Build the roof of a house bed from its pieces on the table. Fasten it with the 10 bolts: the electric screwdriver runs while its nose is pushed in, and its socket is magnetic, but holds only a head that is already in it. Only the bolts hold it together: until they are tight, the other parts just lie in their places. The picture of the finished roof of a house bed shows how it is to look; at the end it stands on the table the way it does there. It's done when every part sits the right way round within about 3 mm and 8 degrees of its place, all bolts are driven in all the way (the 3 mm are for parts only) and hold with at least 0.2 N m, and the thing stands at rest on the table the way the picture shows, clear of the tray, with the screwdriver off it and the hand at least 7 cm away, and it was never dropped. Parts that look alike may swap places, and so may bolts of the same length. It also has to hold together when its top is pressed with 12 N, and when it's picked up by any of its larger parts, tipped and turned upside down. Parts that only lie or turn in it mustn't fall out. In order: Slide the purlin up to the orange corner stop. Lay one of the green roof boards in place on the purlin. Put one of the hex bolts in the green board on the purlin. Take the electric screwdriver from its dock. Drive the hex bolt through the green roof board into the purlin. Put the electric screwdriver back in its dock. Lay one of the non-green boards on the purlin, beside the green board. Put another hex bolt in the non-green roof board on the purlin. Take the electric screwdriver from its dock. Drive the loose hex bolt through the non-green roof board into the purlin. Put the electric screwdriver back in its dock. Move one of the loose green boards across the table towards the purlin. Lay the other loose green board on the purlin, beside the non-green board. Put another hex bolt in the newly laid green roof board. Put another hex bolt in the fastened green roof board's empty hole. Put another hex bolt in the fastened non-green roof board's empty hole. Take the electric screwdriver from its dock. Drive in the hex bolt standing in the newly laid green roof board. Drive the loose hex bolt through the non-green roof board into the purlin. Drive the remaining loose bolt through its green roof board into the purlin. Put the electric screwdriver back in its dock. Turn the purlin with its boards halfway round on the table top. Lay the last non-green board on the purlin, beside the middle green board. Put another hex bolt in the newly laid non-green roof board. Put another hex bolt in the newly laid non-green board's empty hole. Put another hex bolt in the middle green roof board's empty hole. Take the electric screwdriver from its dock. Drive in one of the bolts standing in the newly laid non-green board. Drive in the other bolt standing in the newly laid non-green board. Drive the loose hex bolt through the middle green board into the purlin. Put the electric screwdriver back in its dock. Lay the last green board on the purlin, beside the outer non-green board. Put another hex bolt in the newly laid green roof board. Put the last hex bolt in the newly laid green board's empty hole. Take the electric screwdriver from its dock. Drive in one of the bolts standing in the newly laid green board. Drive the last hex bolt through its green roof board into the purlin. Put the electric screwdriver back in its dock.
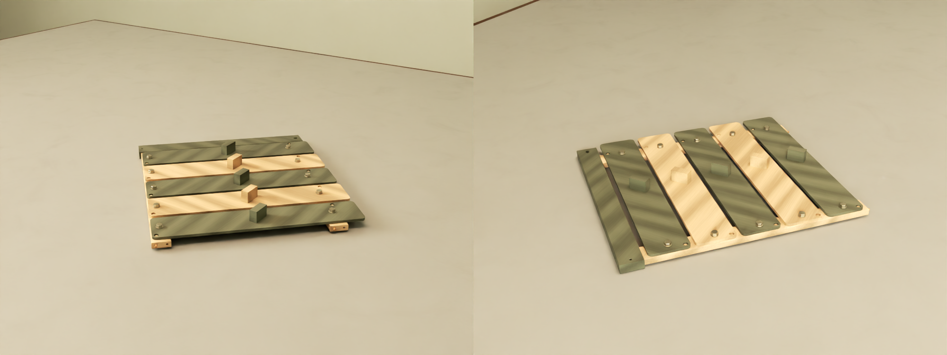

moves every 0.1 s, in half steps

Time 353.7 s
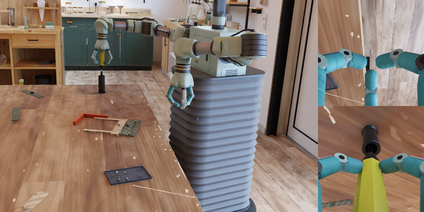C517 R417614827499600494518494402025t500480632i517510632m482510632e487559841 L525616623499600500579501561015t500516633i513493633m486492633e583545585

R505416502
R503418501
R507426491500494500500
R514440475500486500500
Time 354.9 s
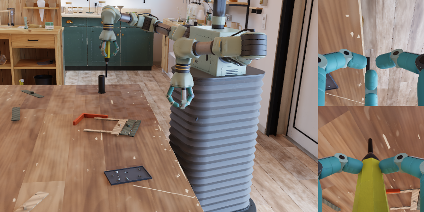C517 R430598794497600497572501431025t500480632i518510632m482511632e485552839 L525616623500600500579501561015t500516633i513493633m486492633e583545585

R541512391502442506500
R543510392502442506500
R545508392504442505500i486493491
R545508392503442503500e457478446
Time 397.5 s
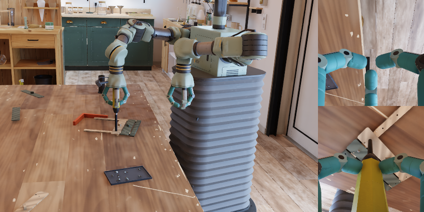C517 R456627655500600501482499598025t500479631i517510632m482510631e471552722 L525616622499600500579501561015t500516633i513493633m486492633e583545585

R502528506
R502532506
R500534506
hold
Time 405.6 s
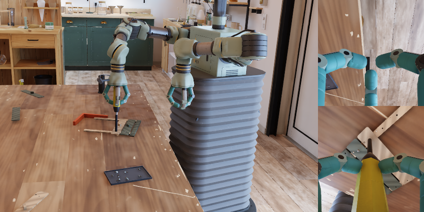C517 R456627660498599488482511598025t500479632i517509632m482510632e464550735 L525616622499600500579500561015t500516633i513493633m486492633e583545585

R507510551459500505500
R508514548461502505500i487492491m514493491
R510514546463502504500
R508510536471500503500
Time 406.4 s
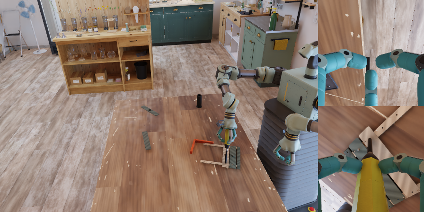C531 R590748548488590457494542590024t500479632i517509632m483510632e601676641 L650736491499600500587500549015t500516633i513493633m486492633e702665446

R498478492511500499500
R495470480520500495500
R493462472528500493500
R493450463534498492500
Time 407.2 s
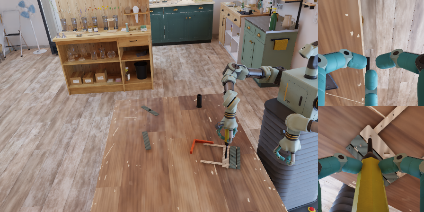C531 R587734538497600492496508600024t500479632i517509632m483510632e608661610 L650736491499600500587500549015t500516633i513493633m486492633e702665446

R499472478520500495500
R499488489512500498500
R501498497
R502504503
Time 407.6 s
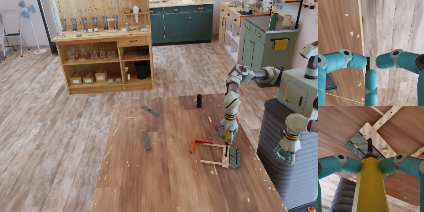C531 R586731534500600502496498600024t500479632i517509632m483510632e613661599 L650736491499600500587500549015t500516633i513493633m486492633e702665446

R503504505
R502500503
hold
hold
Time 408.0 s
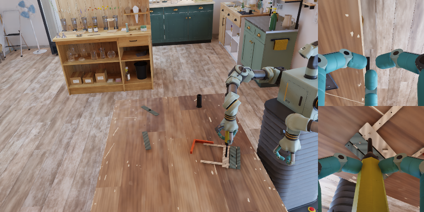C531 R586732534499600502496498600024t500479632i517509632m483510632e612661599 L650736492499600500587500549015t500516633i513493633m486492633e702665446

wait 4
Ri487491490
hold
hold
Rm513492490
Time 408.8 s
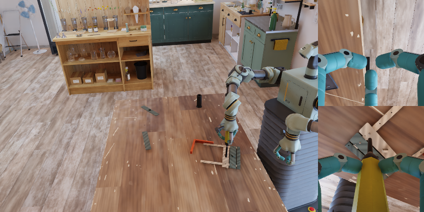C531 R586732534499600502496498600024t500479632i517509632m483510632e612661599 L650736491499600500587500549015t500516633i513493633m486492633e702665446

hold
hold
hold
R503496510498504501500
R502494520498510501500
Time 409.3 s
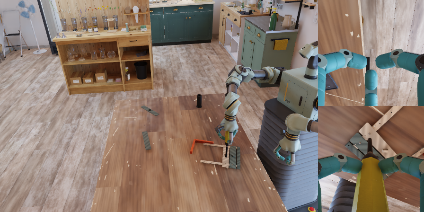C531 R586733535499600501496499600024t500479632i517509632m483510632e612661599 L650736491499600500587500549015t500516633i513493633m486492633e702665446

R501492541498520501500
R497490566500532500500
R496488590500544500500
R494488607500552500500
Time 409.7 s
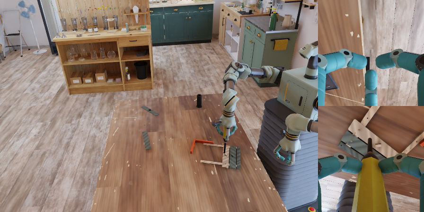C531 R586732545499600501515499599024t500479632i517509632m483510632e609658610 L650736491499600500587500549015t500516633i513493633m486492633e702665446

R494486614498556501500
R494486619500560500500
R496482618500560500500
R497480619500560500500
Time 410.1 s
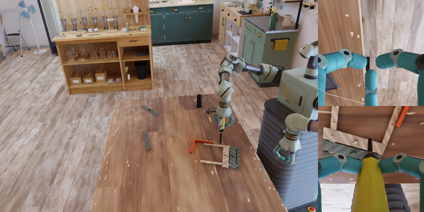C531 R584730567499600501551500586024t500479632i517509632m483510632e606654632 L650736492499600500587500549015t500516633i513493633m486492633e702665446

R497480619500560500500
R495482616500560500500e513486599
R494484614499560498500
R493486617499560498500
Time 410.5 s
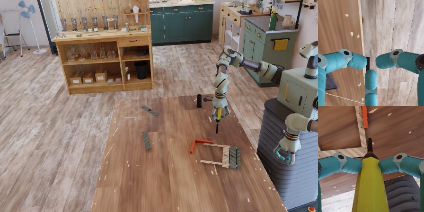C531 R583727589499600500580501560024t500479632i517509632m483510632e609651652 L650735492499600500587500549015t500516633i513493633m486492633e702665446

R492486620500560500500
R494484619500558500500
R493482617500558500500
R493482617500560500500
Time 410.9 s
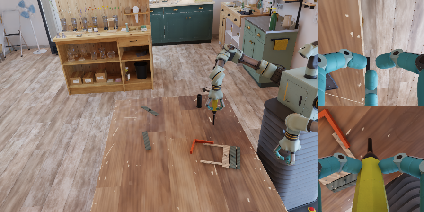C531 R582725608499600500596501529024t500479632i517509632m483510632e615652672 L650736492499600500587500549015t500516633i513493633m486492633e702665446

R493482617502560499500
R492482620502560499500
R492484620502558499500
R491484618500558500500e543526572
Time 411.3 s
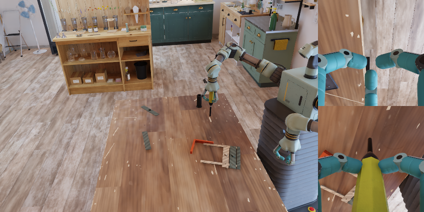C531 R580722630500600500600500490024t500479632i517509632m483510632e623654688 L650736492499600500587500549015t500516633i513493633m486492633e702665446

R492484615500558500500
R494482614500560500500e541536560
R496482613502560499500
R497482615502560499500
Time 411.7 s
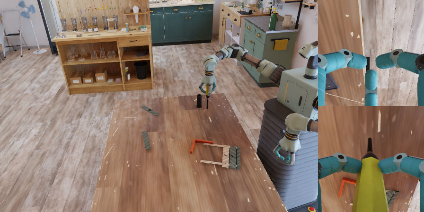C531 R579720655500600500586500449024t500479632i517509632m483510632e632660701 L650736492499600500587500549015t500516633i513493633m486492633e702665446

R494482614502560499500e534528540
R492480615500560500500
R489482614500560500500i488491490
R489482614502558499500
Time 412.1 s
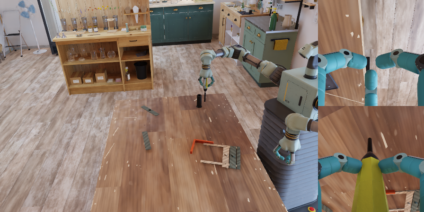C531 R577717677501600499559499420024t500479632i517509632m483510632e640665709 L650735492499600500587501549015t500516633i513493633m486492633e702665446

R491484613502558499500
R491486613502558499500e509516511
R493484608502556499500
R496484597502552499500
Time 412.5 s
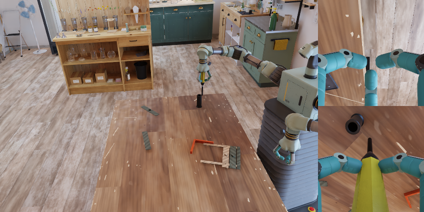C531 R575716698501600498525498403024t500479632i517509632m483510632e643668712 L650735492499600500587501549015t500516633i513493633m486492633e702665446

R498486577503540501500
R500488553503528501500
R501490530502516499500
hold
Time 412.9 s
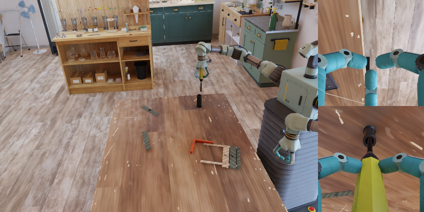C531 R575714710501600499504498400024t500479632i517509632m483510632e643668712 L650735492500600500587501549015t500516633i513493633m486492633e702665446

hold
hold
R503496498501500502500
hold
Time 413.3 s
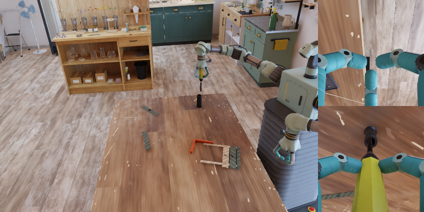C531 R574714710502600499503499400024t500479632i517509632m483510632e643668712 L650735492500600500587500549015t500516633i513493633m486492633e702665446

R503494498
hold
hold
hold
hold
Rm513492490
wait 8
R501498497
R499504494499500503500
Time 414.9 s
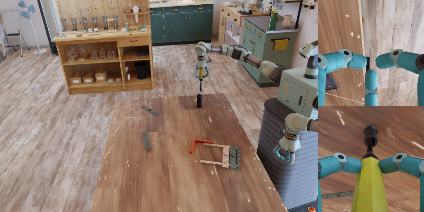C531 R574714710501600499503499400024t500479632i517509632m483510632e643668712 L650735492499600500587501549015t500516633i513493633m486492633e702665446

R495512491499500505500
R494520490497500506500
R494528490497500506500
R495532491
